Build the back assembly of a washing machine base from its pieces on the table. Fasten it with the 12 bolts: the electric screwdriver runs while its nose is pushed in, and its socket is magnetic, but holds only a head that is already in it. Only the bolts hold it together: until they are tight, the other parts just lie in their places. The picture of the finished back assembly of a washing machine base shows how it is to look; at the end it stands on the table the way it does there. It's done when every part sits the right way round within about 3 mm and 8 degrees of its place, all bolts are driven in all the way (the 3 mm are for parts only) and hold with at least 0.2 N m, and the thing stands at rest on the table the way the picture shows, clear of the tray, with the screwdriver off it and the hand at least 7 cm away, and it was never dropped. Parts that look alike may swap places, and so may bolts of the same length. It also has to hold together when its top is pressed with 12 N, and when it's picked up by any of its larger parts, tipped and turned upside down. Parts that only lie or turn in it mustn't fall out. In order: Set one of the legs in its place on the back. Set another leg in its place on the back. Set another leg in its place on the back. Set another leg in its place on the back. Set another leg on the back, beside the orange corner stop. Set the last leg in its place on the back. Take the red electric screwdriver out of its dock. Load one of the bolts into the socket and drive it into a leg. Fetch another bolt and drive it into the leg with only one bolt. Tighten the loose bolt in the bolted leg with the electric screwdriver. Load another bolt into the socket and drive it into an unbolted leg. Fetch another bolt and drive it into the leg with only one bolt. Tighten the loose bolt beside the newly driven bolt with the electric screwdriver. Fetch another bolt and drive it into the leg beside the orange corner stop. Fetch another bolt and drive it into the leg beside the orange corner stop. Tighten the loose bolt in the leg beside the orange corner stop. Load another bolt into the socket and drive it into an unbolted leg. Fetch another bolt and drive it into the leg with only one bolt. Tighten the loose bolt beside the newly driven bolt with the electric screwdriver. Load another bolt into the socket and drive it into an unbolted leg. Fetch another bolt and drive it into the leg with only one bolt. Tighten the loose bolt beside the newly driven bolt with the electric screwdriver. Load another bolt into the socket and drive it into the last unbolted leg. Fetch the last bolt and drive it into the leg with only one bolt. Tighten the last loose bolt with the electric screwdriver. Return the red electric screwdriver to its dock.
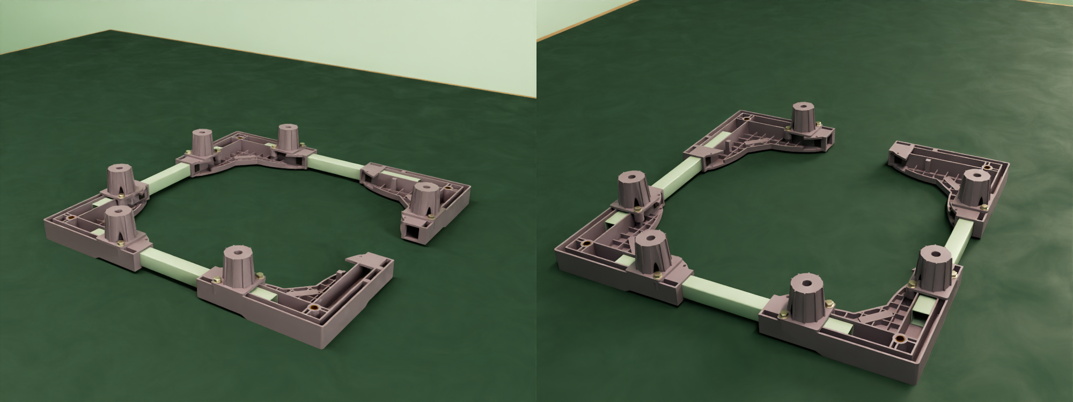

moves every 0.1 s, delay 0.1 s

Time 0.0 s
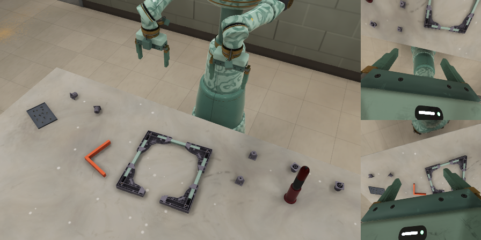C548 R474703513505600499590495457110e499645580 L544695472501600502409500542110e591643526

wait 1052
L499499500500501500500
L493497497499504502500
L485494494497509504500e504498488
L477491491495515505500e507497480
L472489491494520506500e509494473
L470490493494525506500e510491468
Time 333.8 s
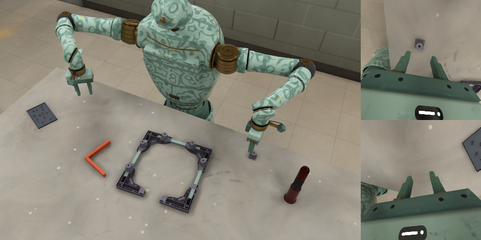C548 R390759524496600498402495483044e366706593 L578770455498600501455500411052e627710509

L502510501
L500505500
hold
hold
hold
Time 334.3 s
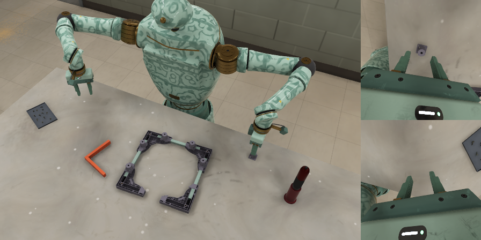C548 R390759524496600498402495483044e366706593 L579774455498600500456500410052e627710510

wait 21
L500502500
L499505500
L499509501
L499512501
L499515500e499505497
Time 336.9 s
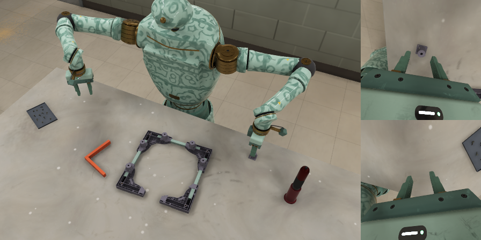C548 R390759524496600498402495483044e366706593 L579777455498600500456500410052e627710509

L499516500
L500515500
L501512500500501500500
L500509500
L499506500
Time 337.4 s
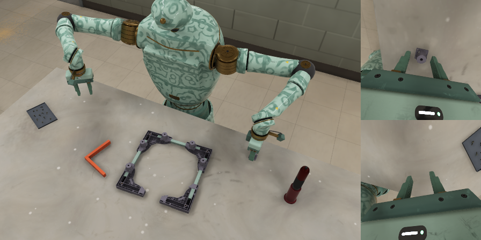C548 R390759524496600498402495483044e366707593 L579785455498600501456500410052e627712507

hold
hold
L500499500500500500487
hold
hold
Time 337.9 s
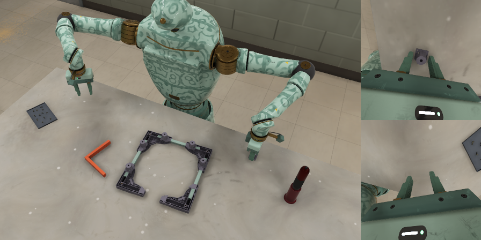C548 R390759524496600498402495483044e366707593 L579785455498600501456500410039e627712507

L501500500500500500487
hold
hold
L500500501500500500490
L500500501500500500490
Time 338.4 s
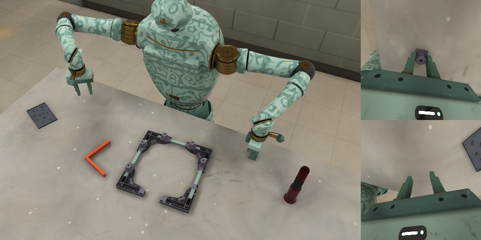C548 R390759524496600498402495483044e366707593 L579785455498600501456500410026e627712507

L500500501500500500490
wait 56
L500499500
L500496500
L500491500
L500483499
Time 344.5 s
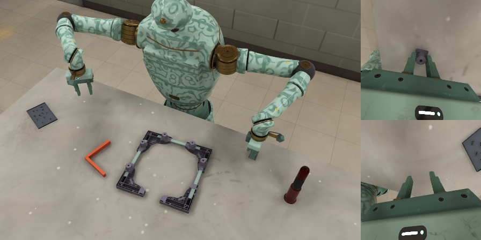C548 R390759524496600498402495483044e366707593 L579784455498600501456500410025e627711507

L499476496
L496475489500499501500
L491476479
L485483468500499501500
L480490461
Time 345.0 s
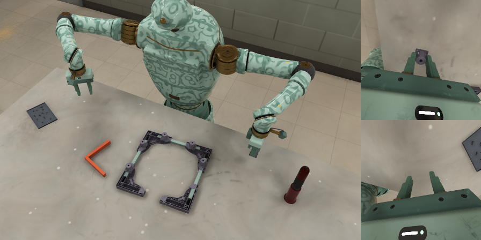C548 R390759524496600498402495483044e366707593 L575772447497600501457499410025e624712500

L473495457499498501500
L468496456e473507454
L464497457499498500500
L462498457499498500500
L459500461e462505460
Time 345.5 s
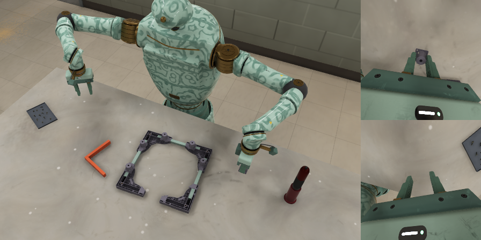C548 R390759524496600498402495483044e366706593 L559770424496600501460500408025e609716477

L457498464499499501500
L455497469499498500500
L453497472499498500500
L452497474
L451496477499499500500
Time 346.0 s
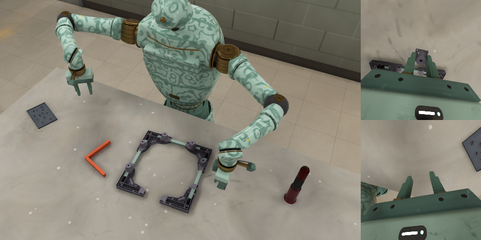C548 R390759524495600498402495483044e366706593 L535769408496600502462500408025e586717460

L448496481499498499500
L445497484
L444497489498499499500
L444497493498499499500
L447499497499498499500
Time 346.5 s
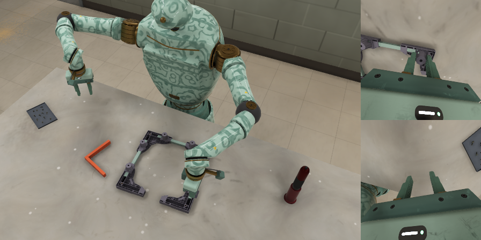C548 R390759524495600498402495483044e366706593 L506768400497600501464500407025e558716452

L452501499499499499500
L462506501499499499500
L472512502
L485517502
L494518501499500500500
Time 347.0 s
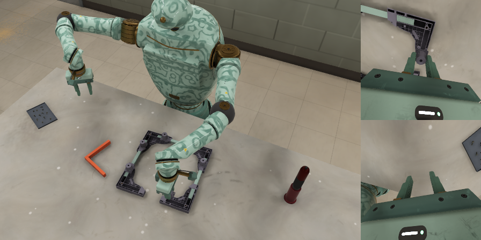C548 R390759524496600498402495483044e366706593 L489773401499600501466501406025e539718453

L499514501
L500509500
hold
hold
hold
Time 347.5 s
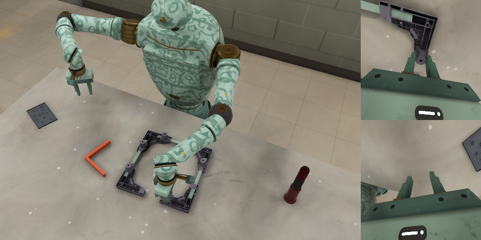C548 R390759524496600498402495483044e366706593 L488777401499600501466500406025e538720453

hold
hold
hold
hold
hold
L500500501
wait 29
L500501500
L500503500
L500504500499500500500
L500504499
L500503499
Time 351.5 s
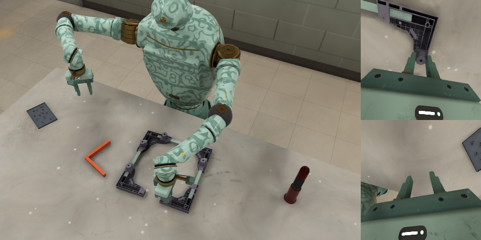C548 R390759524496600498402495483044e366706593 L488779401499600500466499406025e538721454

L500503500
L500502501
L501502500
L501502500
L500502500
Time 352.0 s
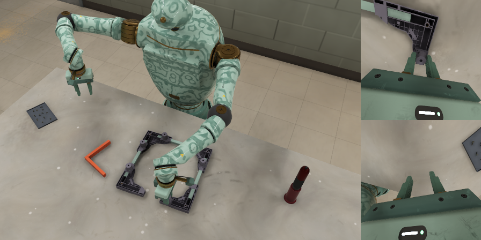C548 R390759524496600498402495483044e366706593 L488780400499600500466499406025e538722454

L500499500
hold
hold
hold
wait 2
L500500501500500500515
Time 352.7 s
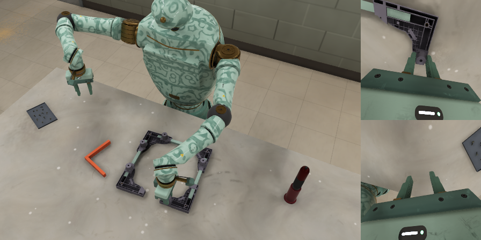C548 R390759524496600498402495483044e366706593 L488780400499600500466499406025e538721454

hold
hold
hold
L501499500500500500503
hold
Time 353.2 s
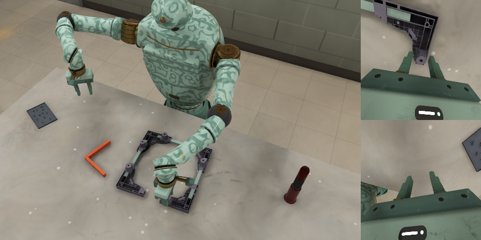C548 R390759524496600498402495483044e366706593 L488781400499600500466499406043e538722454

L500498500
L500494501
L501489501
L501483501
L501478501
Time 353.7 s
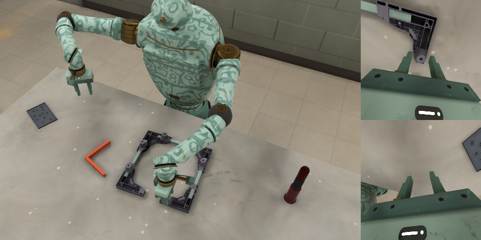C548 R390759524496600498402495483044e366706593 L488777400499600500466499406043e538720453

L500477501
L500479501
L499487501
hold
hold
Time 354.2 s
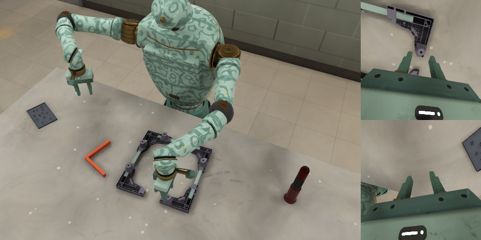C548 R390759524496600498402495483044e366706593 L488769401499600500466499406043e539716453

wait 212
R500499500 L501499500
R496499497 L505496498499500500500
R490499493499500501500 L510491496498500499500
R480499486498500502500 L520484492497500497500
R471500481498499503500 L529478488496501496500
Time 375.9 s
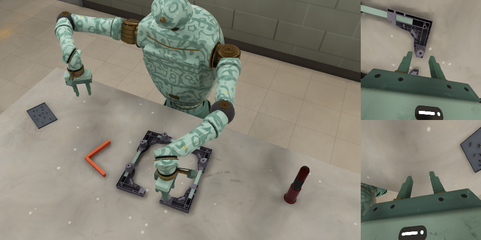C548 R387759522495600497402494483044e366706592 L491766399500600498466498406043e542714453

R461502476498500503500 L537472486495502495500
R455505474498500503489 L543467484494502494500
R452509477498501502500 L546466486494501493500
R452514483499501501471 L546467488494501493505
R453521490500502499500 L547467490495500493500
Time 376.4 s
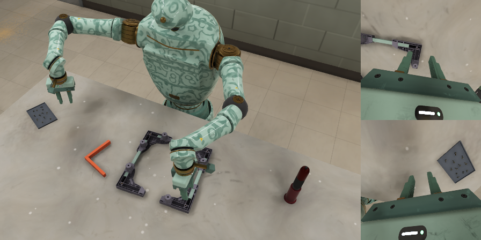C548 R365762510492600495402491484019e365706584 L512751392510599488463492407044e555707452

R455526496501503499500 L549467492496500493514
R463529501502503498500 L550468496496500493500
R473530504502503498500 L551469500496500493500
R484527505 L553471503497500494500
R491522504500501500500 L554472505498500494500
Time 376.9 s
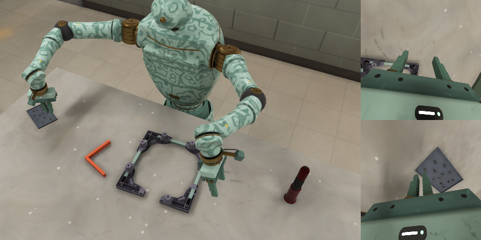C548 R346776509496600498401496488010e365711578 L537735389521596480461489408063e571700456

R496515502 L554475508499500494500
R499510501 L554478510499499494504
R500505500 L554481513500499494500e534490517
Re500497499 L554484516501500495497
L554487521501500496500e537494523
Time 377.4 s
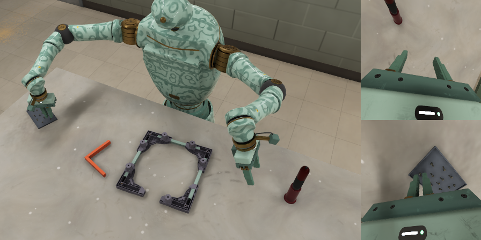C548 R344783509496600498401495489010e365712577 L566723394531592478461491408066e589696464

Re500497499 L554492524502500496500
L552498527503501497500e536501526
Re499503501 L547505525504501497500
L540509520503501498500e526510522
L535519514503501498500
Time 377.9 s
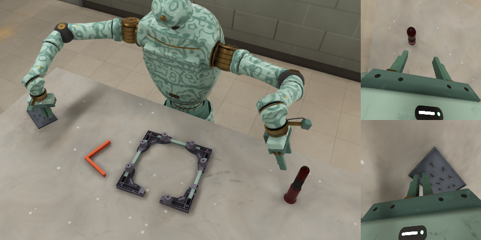C548 R345783510495600498401495489010e365712577 L592722406536591480459497409064e607699476

R500497499 L525518505
L518520501
L510516498
L505511498
L502505499
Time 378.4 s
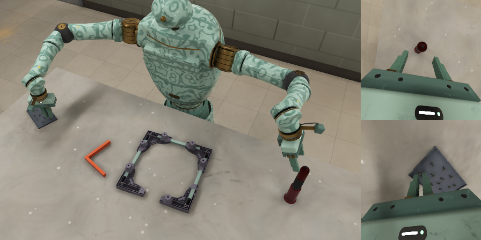C548 R345783509495600498401495489010e365711577 L602731408537591482458499409064e611704480

L501501500
hold
hold
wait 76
R501501501500499500500 L501502500
R501503501500497500500 L502505500
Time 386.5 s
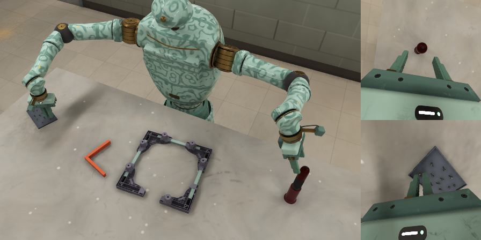C548 R345783509495600498401495488010e365711577 L603733407537591482458499409064e611704480

R501505500500496500500 L504510499
R501506500500496500500 L506514497
R501506500501496500500 L509519496
R500505500 L510522496
R500503500500499500500 L510524496500501500500
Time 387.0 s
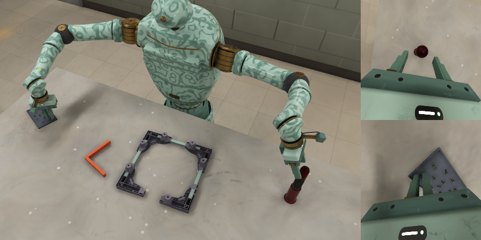C548 R345786509496600499402496482010e366712576 L606741406537591482458499409064e612706481

R501502501 L509523497
L508520497500500500500
R501501501500500500496 L507516498
L505511498
L503506499500500500486
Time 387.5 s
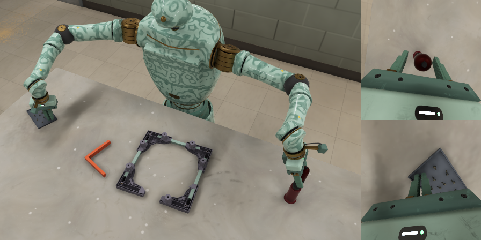C548 R345786509495600498402495481007e366713576 L610751404537591482458500409064e613709482

R500500501 L501502500
L500500500
hold
L501500501500500500475
R500499501
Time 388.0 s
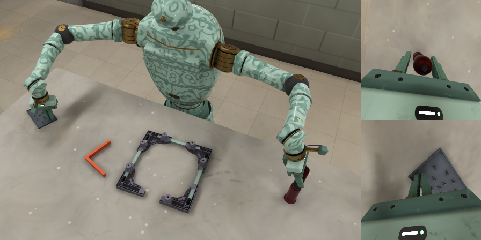C548 R345786509496600498402495481007e366713576 L610752404537591482458500409031e613709481

R500497500500498500500 L500500501500500500490
R500495500500493500500 L500500501500500500490
R500494499500488500500 L500500501500500500490
R499496499500484500500
R499498499500481500500
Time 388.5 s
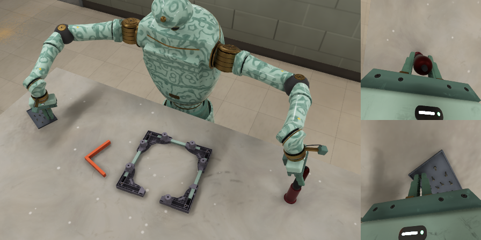C548 R345785509496600498406495467007e366712576 L610752404537591482458499409031e613709482

R499501499500483500500
R500503499500487500500
R500504500500493500500
R500503501500497500507
hold
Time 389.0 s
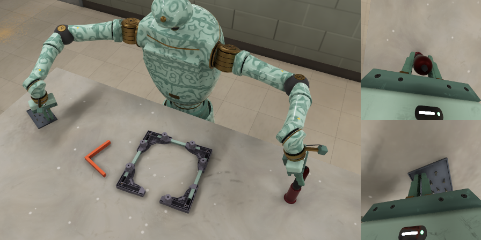C548 R345786509497600497414496449014e366712575 L610752404537591482458499409031e613709482

hold
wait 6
R500497501
R499494502
R499493503
R498493504500500500495
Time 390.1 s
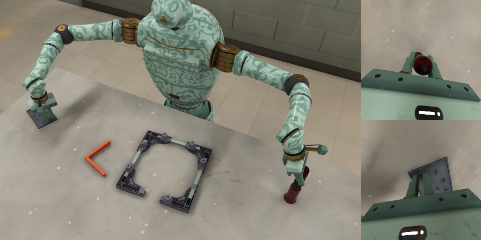C548 R344785509497600497414496449014e366712576 L610752404537591482458499409031e613709482

R498494505
R498496505
hold
hold
hold
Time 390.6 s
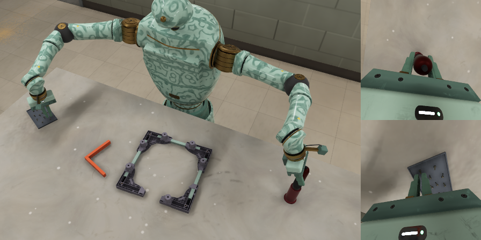C548 R343783511497600497414496449007e365711578 L610752404537591482458499409031e613709482

R500499500
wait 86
L501499501
R500501500 L501496501
R500504500 L501491501
R500506501 L501481501
R500507502 L500470501
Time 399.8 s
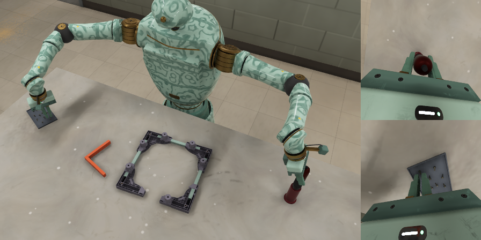C548 R343784511497600497414496448007e365712577 L610750404537591482458500409031e613708481

R500506501 L499461501
R499504501 L498456501
R499502501 L499455500
R500501501499500500493 L500459500
L500469499
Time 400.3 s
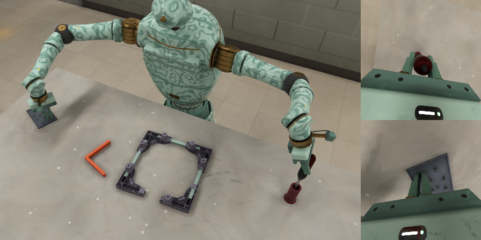C548 R343786511497600497414496448004e365712577 L610730404537591482458500409031e610703478

L500481499
hold
hold
L499498501
hold
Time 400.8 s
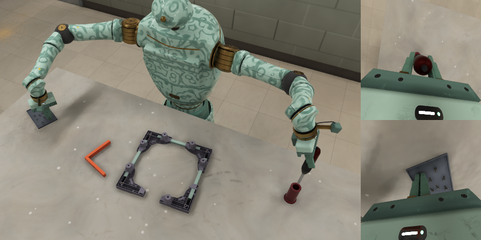C548 R343786511496600496414495449002e365712577 L610723403537591482458500409031e608701477

hold
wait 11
R500500501
R501498501
R501493501
R501487500
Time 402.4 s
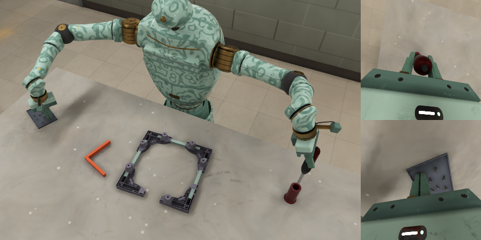C548 R343785511497600497414495449002e365712578 L610723403537591482458500409031e608701477

R500483500
R500481501
R499484501
R499489500
R499494500
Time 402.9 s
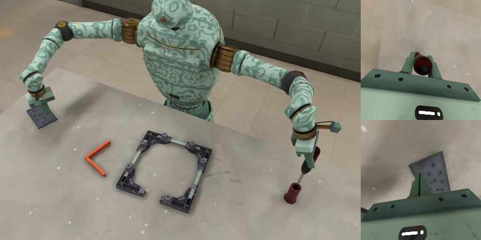C548 R343777511497600497414495449002e365709579 L610723404537591482458500409031e608701477

R500497500
hold
hold
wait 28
R502499500 L497498500500502500500
R507498499499499499500 L492498498500504500500
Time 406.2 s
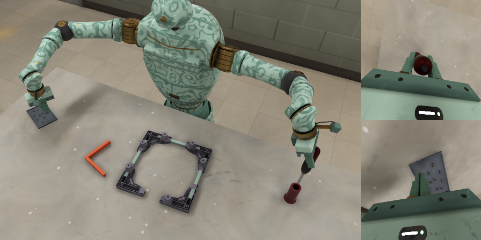C548 R343777511497600497414495449002e365709579 L610723404537591482458500409031e608701477

R516496496498497496500 L482497495500508500500e497495498
R527495492496495493500 L470496492500513501500
R538493488494493490500 L459495489500518501500
R547494486493492488500 L451496488500521501500
R553493484492491486500 L445495488500524501500
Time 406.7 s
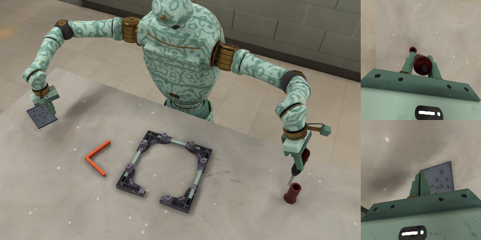C548 R356774507508599490419501442002e366709580 L596722399532592475439500421031e604699474

R556493483491490486500 L443495492500525501500
R557492482490490486500 L442496495500525501500e486494490
R557493483489490486500 L441499498500525501500
R558493482488491486500 L440500501501525501500
R558493481488491486500 L441502504501525501500
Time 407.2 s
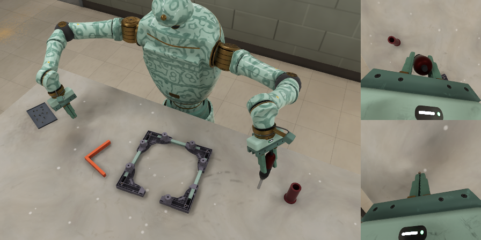C548 R385771497533592478431508428002e366712579 L566722396517592465410499456031e597697468

R558493480488491487500 L441501506500525502500
R559492481487491487500 L441501509500525502500
R559491482486492487500 L442499511500525502500e485497491
R558490483486492487500e500511487 L443498513500525502500
R554491485487493488500 L443498515500526503500
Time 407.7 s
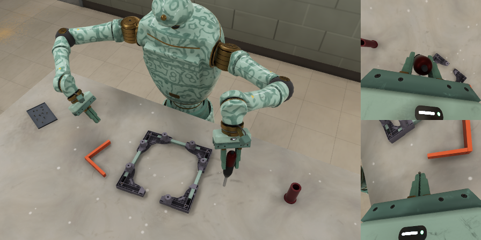C548 R415768488556576467445504417002e366719572 L536723400498592462400497499031e589697463

R547490486487494490500 L443496518499526503500
R538494490490495492500 L443497523499525503500
R526495493493497494500 L444497526499525504500
R516497496495498496500 L446498529499525504500
R507498499 L449497531499525504500
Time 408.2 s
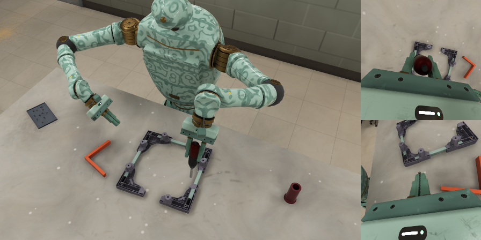C548 R435765482570560461453497412002e367723567 L506722410476591467410492544031e579698459

L450496534499526505500
L451497537499526506500
L454497539498525506500
L456496542498525507500
L459495545498525508500
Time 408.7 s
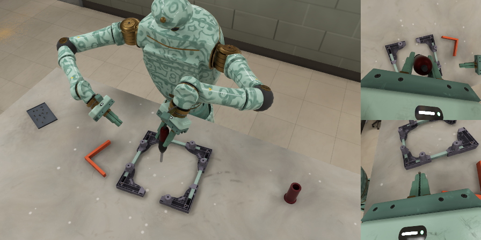C548 R436765481570559460453496412002e368724567 L481722428456587480440488579031e569701455

L461495546499525508500
L464496547498525509500
L465496550498525510500
L469495551498525511500
L472496551498524512500
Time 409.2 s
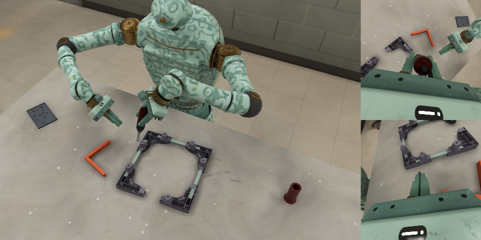C548 R436765481570559460453496412002e368724567 L461720452438579501483485597031e560707453

L476499548498522512500
L480502540499518510500
L484506531499513507500
L488510521500508504500
L492511511500504502500
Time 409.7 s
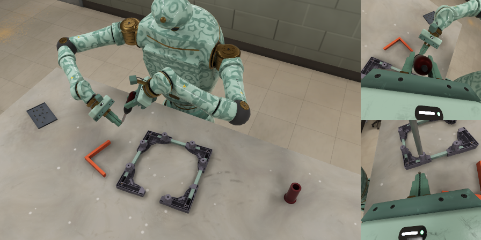C548 R436765481570559460453496412002e368724567 L449722473430568521518488598031e552717452

L496509505
L498505502
hold
L500499501
hold
